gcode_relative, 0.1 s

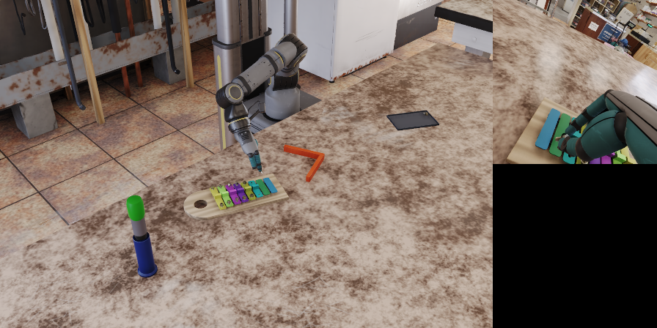R 407 -428 68, 15 22 -96, 84 -54 1, 0, tips 13 29 105, 13 48 105, 5 37 60. Base. Camera 1352 -1253 967, -63 52 -58, 65 76 -3

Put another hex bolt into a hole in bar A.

G91 G1 X-0.6 Y-5.7 Z-2.8 A0.0 B0.2 C-0.5 S0.0
